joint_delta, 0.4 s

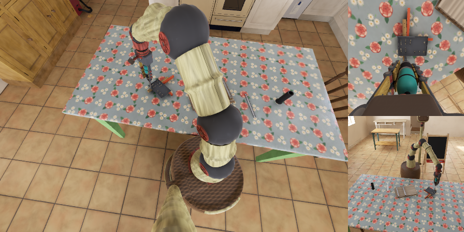R joints -12 23 22 81 3 56 73, 643 147 932, -3 3 -100, -88 -47 1, 34. Torso joints 155. Base. Camera 36 174 1622, 38 -13 -92, -31 -95 0

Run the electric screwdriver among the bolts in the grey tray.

R498498501502499498502466 B500500500
